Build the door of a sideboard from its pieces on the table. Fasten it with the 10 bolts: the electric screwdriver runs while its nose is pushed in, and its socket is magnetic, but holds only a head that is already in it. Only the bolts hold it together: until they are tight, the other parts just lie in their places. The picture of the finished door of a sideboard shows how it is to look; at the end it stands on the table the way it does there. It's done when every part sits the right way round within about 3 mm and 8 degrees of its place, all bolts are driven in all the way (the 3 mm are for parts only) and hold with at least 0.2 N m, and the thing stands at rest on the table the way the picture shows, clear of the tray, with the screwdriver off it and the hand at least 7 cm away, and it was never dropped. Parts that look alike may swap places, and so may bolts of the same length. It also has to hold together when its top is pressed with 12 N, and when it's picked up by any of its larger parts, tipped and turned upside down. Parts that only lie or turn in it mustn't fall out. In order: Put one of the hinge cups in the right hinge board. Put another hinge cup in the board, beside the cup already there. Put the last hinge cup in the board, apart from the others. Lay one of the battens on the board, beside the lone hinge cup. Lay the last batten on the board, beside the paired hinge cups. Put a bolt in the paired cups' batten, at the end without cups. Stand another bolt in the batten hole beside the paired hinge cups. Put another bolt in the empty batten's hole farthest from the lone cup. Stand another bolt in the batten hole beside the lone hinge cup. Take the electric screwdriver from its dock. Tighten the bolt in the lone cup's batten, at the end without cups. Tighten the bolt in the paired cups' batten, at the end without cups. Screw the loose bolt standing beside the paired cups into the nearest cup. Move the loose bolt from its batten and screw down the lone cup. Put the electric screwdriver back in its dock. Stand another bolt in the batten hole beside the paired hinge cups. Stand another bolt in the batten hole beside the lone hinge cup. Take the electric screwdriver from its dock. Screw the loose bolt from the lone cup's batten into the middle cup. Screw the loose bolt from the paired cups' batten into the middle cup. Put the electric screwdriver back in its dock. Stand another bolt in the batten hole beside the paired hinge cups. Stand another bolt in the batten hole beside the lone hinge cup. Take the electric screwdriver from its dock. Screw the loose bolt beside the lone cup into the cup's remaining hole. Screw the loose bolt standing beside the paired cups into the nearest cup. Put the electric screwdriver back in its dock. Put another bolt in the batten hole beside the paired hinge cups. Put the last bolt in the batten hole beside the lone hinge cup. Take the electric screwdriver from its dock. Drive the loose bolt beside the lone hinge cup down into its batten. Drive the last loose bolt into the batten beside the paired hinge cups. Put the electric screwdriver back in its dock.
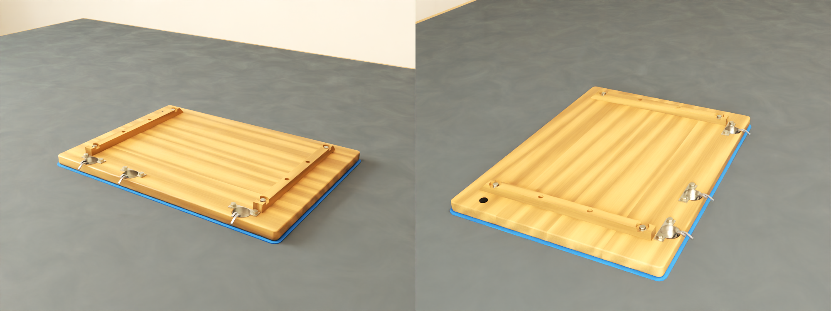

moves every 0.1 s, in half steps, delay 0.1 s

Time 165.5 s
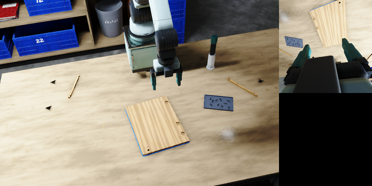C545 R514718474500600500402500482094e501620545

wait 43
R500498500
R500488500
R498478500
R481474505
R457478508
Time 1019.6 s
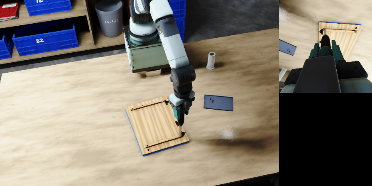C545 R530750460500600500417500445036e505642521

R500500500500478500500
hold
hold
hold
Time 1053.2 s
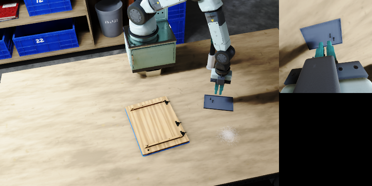C545 R582777515497600494404499526011e553648547

R499536478
R499524488
R501516496
hold
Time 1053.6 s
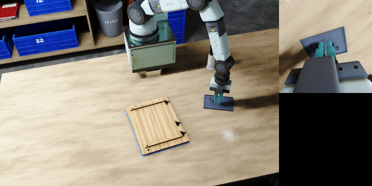C545 R582785510498600494405500531011e555656542

R500502500
hold
hold
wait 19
R493502504502502500500
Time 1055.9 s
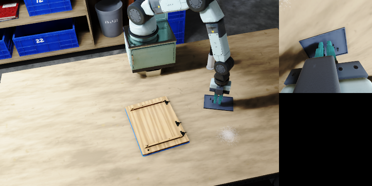C545 R582786510498600494405500531011e555656542

R485504508506502499500
R478510511508504498500
R477518514507504496500
R482522512505502497500
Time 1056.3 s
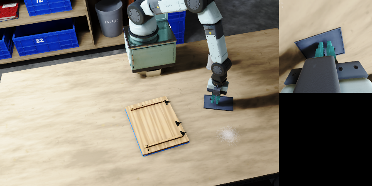C545 R579788512499600497405500533011e553656539

R489520507504502499500
R497514503
R499508502
hold
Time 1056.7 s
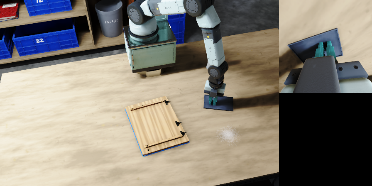C545 R577792513500600500406500534011e552658536

hold
R500500500500500500489
hold
hold
hold
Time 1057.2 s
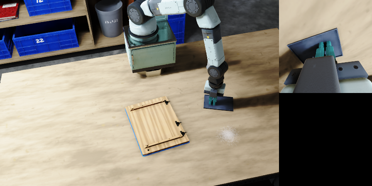C545 R576792514500600500406500534002e552659536

hold
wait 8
R502498500
R502494500
R505494497
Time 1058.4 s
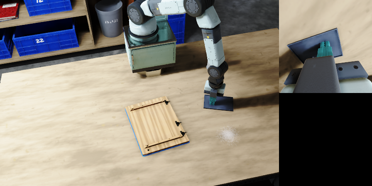C545 R577792514500600500406500534002e552658536

R509498494
R509502494
R505504497
hold
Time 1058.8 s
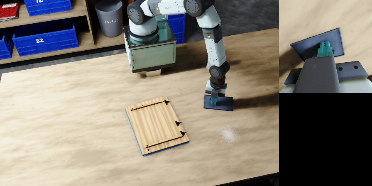C545 R578791513500600500406500534002e552659536

R500502500500500500514
R500500500500500500508
hold
hold
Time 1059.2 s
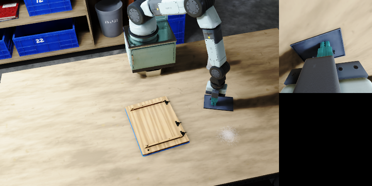C545 R578792513500600500406500534006e552659536

hold
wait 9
R500498500
R500496502
R501494506498500500500
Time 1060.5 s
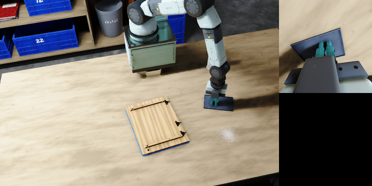C545 R578791512500600500406500534010e552659536

R505496511496500501500
R506498515496500501500
R504500516497500503500
R503502514497500503500
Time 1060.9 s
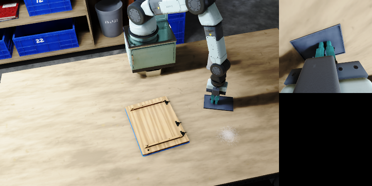C545 R579790515499600498406500534010e554658539

R506502515496500501500
R506504515496500501500
R506504515494500501500
R503506512
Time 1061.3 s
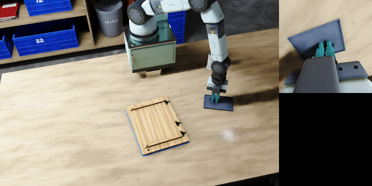C545 R580791518498600495406500534010e557658543

R501506506
hold
R502502501500500500490
hold
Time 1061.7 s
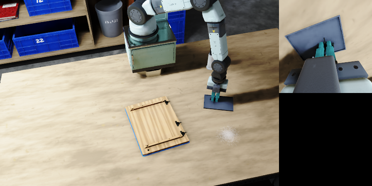C545 R581792519498600493406500534009e559658546

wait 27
R500500500
R500490502
R502476500500502500500
R496462493500506500500
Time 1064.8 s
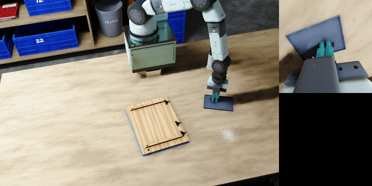C545 R581791519497600493406500534006e559658546

R488454482500516498500
R481458470497534495500
R476466458496548491500
R474474453492554483500
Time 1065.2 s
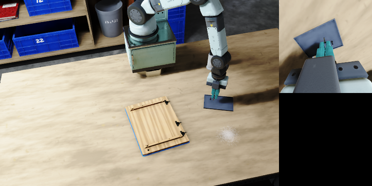C545 R579783516498600493411502546006e555651547

R472480451490556476500
R473486453489554470500
R470488452490554467500
R468486452492552465500
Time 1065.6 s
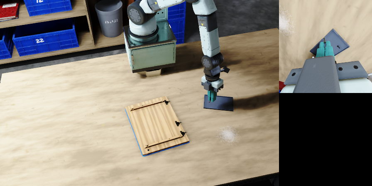C545 R573778506510598485437518576006e547646542

R468484450493550463500
R468486450495548460500e390502425
R463488449496546458500
R461490449498544455500
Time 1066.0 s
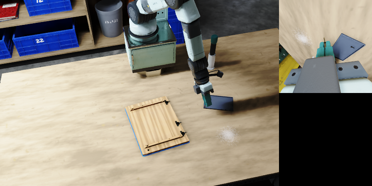C545 R566775496527592472476534591006e527644527

R460490452500542455500
R458492450501542452500
R453492449503540450500
R451494450504536448500
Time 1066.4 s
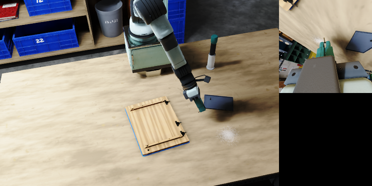C545 R558773485545580460518536592006e498652513

R449498450506532445500
R447502449505530443500
R444504447505526443500
R444508447500518447500
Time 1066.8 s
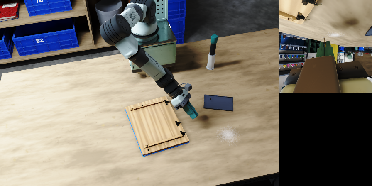C545 R547773474561561449552518584006e460673510

R443514450494512450500e354682579
R447522457488504460500
R457526465485500473500
R467530475491500486500
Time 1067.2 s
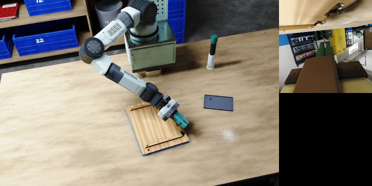C545 R536774464573535441563500578006e430709525

R480530484
R490524492
R497514497
R500508500
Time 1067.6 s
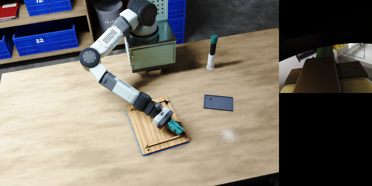C545 R531780460575527440563499578006e426728536

hold
hold
hold
hold
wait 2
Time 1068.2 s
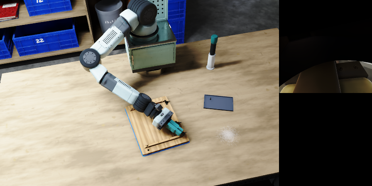C545 R531781460575528440563499578006e426729536

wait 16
R500502498
R498504499
R498506500
R500506500
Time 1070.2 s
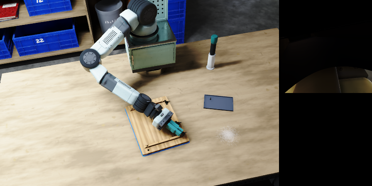C545 R531781460575528440562499578006e426730537

hold
R500504500
hold
hold
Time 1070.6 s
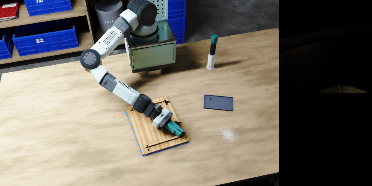C545 R531782460575528440563500578006e426731537

hold
R500502500
hold
R500502500
R500502500
